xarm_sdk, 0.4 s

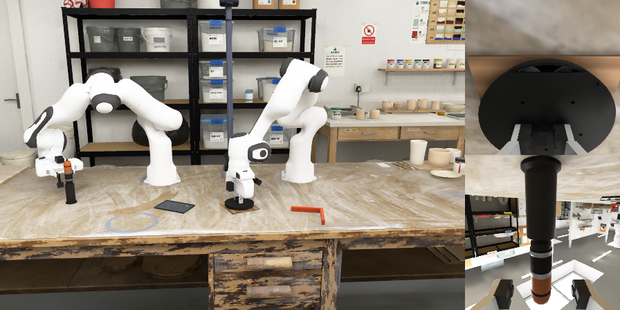R 282 -769 121, 78 58 -21, -60 80 0, 55. L 433 10 35, 0 0 -100, 93 37 0, 20. Camera 2013 -113 618, -97 6 -24, 6 100 0
right.set_servo_cartesian([282.0, -768.9, 121.4, -179.4, 78.1, -142.7])
right.set_gripper_position(589)
left.set_servo_cartesian([432.8, 9.9, 34.5, 179.8, 0.2, 111.7])
left.set_gripper_position(211)

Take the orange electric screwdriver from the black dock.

right.set_servo_cartesian([296.1, -759.7, 121.2, -179.4, 78.1, -142.7])
